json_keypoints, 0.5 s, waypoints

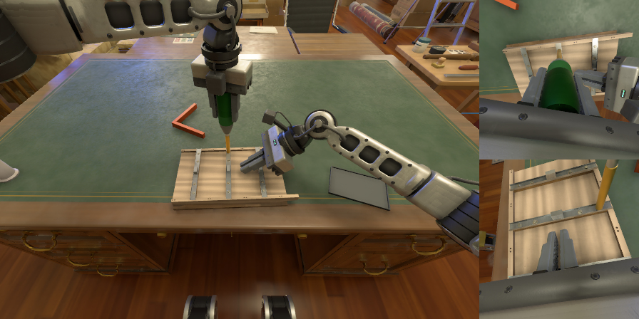R 439 -17 52, -3 76 -65, 100 4 0, 5. L 502 33 176, 1 0 -100, -31 -95 0, 37. Base. Head 0 50. Camera 117 0 466, 64 0 -77, 0 -100 0
{"right": {"points": [443.3, -108.3, 129.5, 426.6, -17.5, 51.8, 451.9, -16.4, 51.8]}, "left": {"points": [501.1, 33.2, 295.9, 493.0, 5.6, 175.9, 510.8, 60.1, 175.8]}, "base": [0.0, 0.0, 0.000], "head": [-0.002, 0.872]}

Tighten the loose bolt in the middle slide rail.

{"right": {"points": [442.7, -108.4, 129.5, 425.6, -17.7, 51.5, 453.2, -16.5, 51.7]}, "left": {"points": [499.9, 32.8, 289.7, 498.0, 23.1, 169.7, 504.2, 42.1, 169.7]}, "base": [-0.3, 0.0, 0.000], "head": [0.011, 0.872]}
